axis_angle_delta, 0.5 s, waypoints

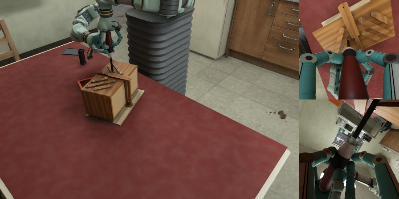R 508 110 298, -11 99 -10, -99 -11 0, 26, tips 0 -38 147, 11 7 142, -8 8 141. L 521 114 315, 4 3 -100, 90 44 4, 26, tips 0 23 131, 18 -10 131, -18 -9 131. Base. Camera 1199 1000 835, -58 -54 -61, -67 74 -1

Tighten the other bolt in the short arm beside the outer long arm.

right position: -0.1 0.0 0.0; rotation: -0.29 0.30 0.91 0.2; gripper: 7.4; thumb: 0.0 -1.3 0.0; index: 2.4 1.3 0.4; middle: -2.8 1.2 0.5
left position: 0.1 0.0 -0.1; rotation: -0.30 0.22 -0.93 0.2; gripper: 1.1; thumb: 0.0 -1.5 -1.0; index: -1.7 1.4 -1.3; middle: 1.8 0.8 -1.4
base: 0.0 0.0 0.0
